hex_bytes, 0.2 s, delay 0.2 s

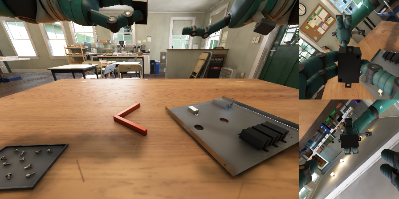R 101 -88 292, -100 2 -1, -1 -70 -72, 89, tips 0 -54 146, 12 53 147, -12 53 147. L -28 -85 286, 100 5 -1, -5 75 -66, 24, tips 0 21 145, 12 -20 146, -12 -20 147. Base. Head 0 24. Camera 218, 0 41 91, 100 0 0

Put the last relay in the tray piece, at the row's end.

8098038798008008004988008008008008008008008008008037F980C80F80D7F5ED2800800800800800800800800800800800800800800
